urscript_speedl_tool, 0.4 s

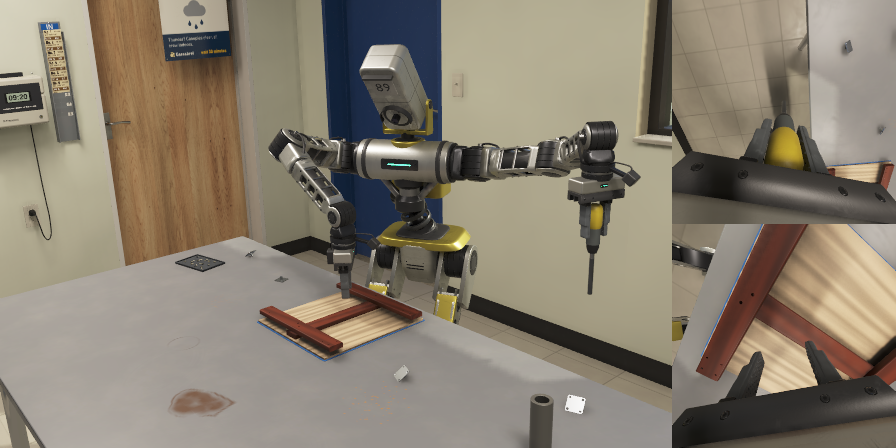R -7 700 1735, 2 100 0, -10 0 -100, 58. L 539 475 1444, 0 100 0, -95 0 -31, 34. Base. Camera 1529, -1 29 96, 100 5 0

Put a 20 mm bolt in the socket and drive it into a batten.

speedl(in_tool([0.034, 0.014, -0.001, 0.00, 0.00, -0.09]), a=5) # right
rq_move(121) # right
speedl(in_tool([-0.010, -0.063, 0.001, -0.01, 0.00, -0.08]), a=5) # left
rq_move(198) # left
set_base([0.058, -0.004, -0.445])
